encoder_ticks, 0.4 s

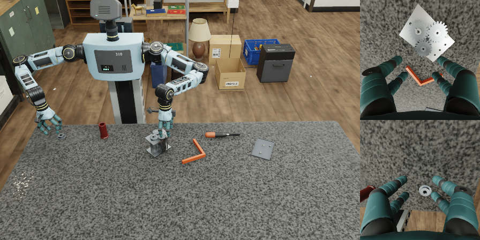R joints 26 80 -33 122 81 -79 130, 404 -315 112, 10 14 -99, -6 -99 -14, 47, tips 19 -32 132, 19 31 131, -19 31 131, -19 -31 131. L joints 63 62 -60 108 78 -97 31, 470 290 156, 6 1 -100, -98 17 -6, 66, tips 18 41 131, 19 -41 131, -19 -34 131, -19 33 131. Torso joints 660. Base. Camera 1596 346 1146, -77 1 -63, 2 100 0
2339,2958,1674,3432,2974,1144,3528,47,19,-32,132,19,31,131,-19,31,131,-19,-31,131,2770,2757,1363,3273,2931,946,2401,66,18,41,131,19,-41,131,-19,-34,131,-19,33,131,660,0,0,2048

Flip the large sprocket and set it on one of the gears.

2239,3042,1606,3551,2879,1195,3588,47,19,-31,131,19,32,131,-19,32,131,-19,-31,131,2774,2807,1435,3218,3018,1015,2300,60,19,38,131,19,-38,131,-19,-38,131,-19,38,131,660,0,0,2048
